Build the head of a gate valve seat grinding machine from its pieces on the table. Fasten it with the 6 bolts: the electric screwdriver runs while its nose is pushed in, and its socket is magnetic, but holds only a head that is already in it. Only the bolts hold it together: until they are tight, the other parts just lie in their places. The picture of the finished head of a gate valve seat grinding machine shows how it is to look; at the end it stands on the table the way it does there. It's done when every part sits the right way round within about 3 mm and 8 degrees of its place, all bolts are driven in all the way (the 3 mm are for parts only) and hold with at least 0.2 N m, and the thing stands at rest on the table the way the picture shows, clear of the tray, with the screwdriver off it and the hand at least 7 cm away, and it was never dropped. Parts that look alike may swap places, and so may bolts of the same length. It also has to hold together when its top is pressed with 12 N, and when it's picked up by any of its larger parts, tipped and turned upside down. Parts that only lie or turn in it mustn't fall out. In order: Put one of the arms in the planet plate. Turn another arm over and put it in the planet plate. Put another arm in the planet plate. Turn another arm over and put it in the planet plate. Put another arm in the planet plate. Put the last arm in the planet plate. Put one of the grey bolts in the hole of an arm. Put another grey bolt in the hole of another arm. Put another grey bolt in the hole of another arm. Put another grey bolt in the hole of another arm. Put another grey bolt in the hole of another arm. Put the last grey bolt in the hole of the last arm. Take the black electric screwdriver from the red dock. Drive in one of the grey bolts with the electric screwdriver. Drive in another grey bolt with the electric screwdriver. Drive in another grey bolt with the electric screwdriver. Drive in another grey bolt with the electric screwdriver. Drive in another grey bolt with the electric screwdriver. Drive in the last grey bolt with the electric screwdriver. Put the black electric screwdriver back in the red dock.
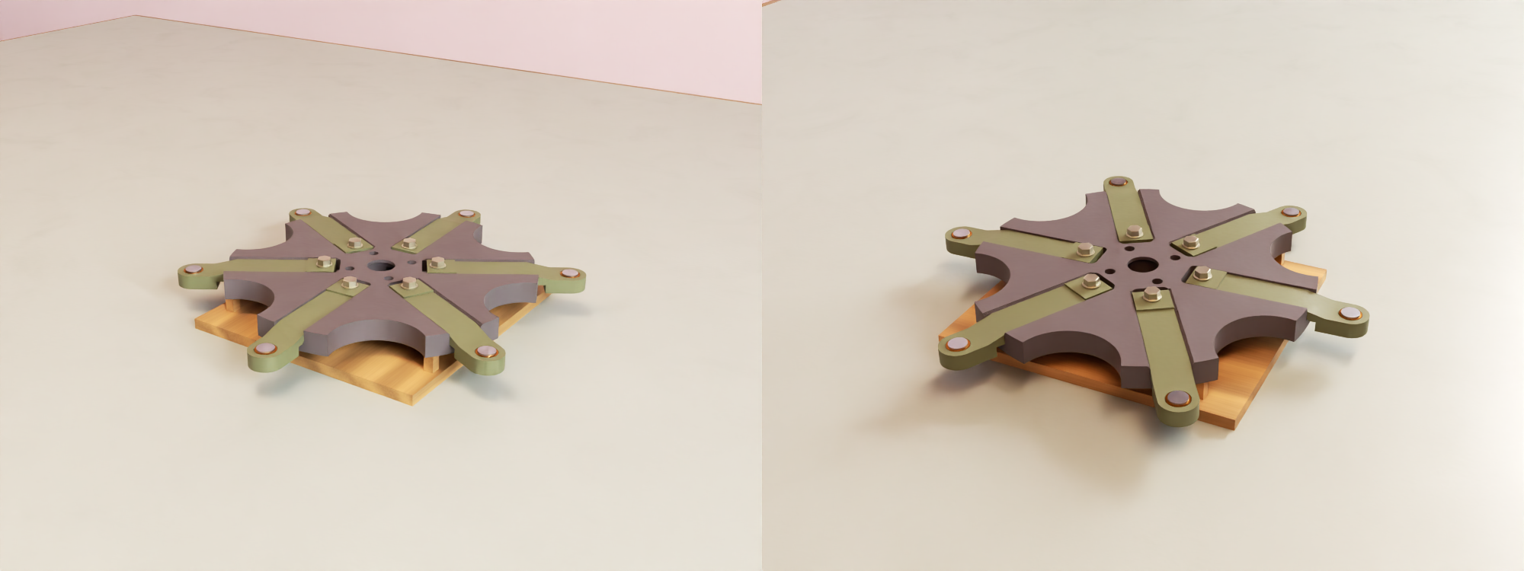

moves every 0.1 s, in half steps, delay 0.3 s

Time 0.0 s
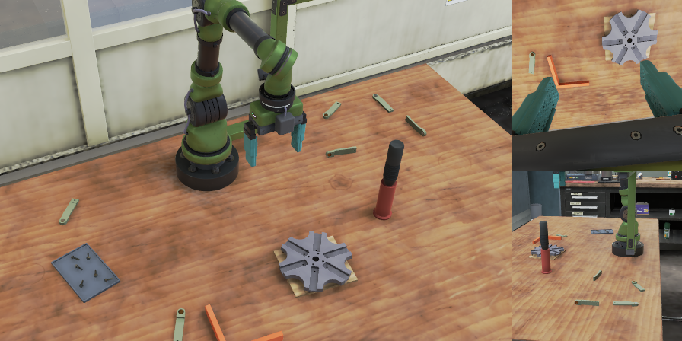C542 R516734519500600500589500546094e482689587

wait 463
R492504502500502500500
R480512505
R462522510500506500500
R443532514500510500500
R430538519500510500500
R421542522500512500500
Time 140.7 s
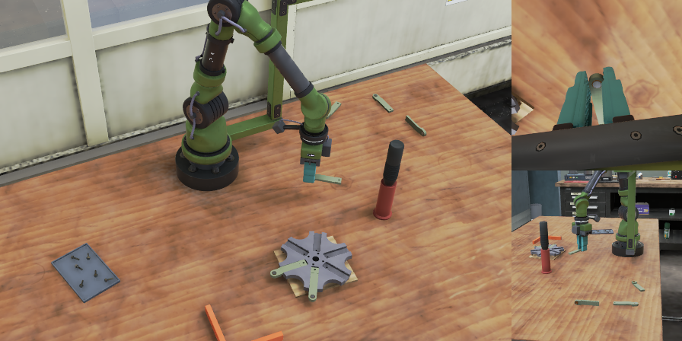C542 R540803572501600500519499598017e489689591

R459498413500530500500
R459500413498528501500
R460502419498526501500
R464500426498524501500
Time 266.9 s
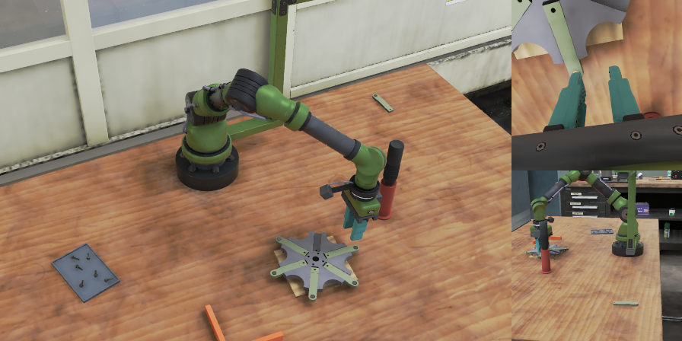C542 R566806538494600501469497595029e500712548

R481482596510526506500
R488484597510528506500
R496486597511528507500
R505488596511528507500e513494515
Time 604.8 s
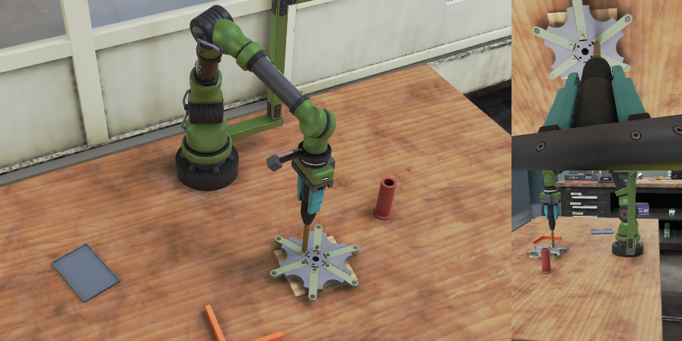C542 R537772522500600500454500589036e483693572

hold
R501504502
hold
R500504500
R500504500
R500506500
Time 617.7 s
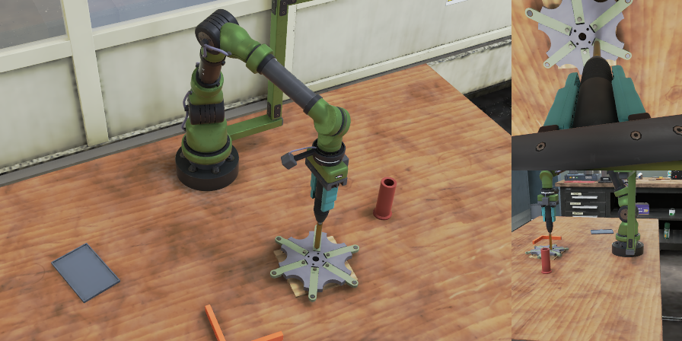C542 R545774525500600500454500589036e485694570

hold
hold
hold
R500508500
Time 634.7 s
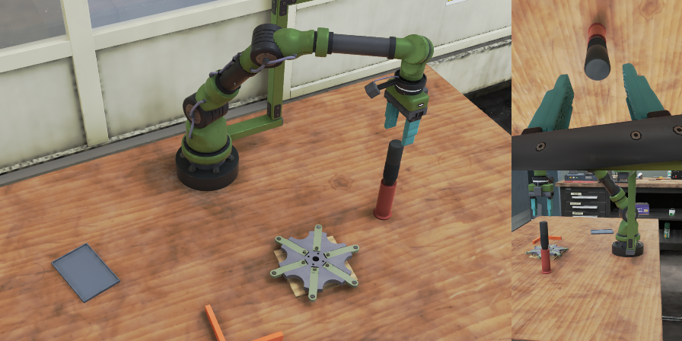C542 R590754562500600500454500589058e513703572

done
